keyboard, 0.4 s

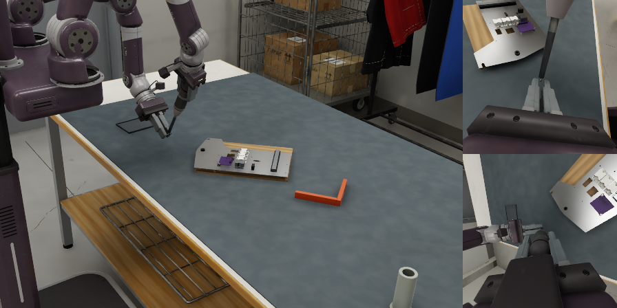R -124 610 1623, -14 85 50, 67 46 -58, 36. L -200 782 1690, 51 66 -55, -73 -1 -69, 9. Base. Camera 845, 1 45 89, 100 -2 0

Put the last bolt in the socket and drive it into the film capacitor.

R> d4 r10 s4 x10
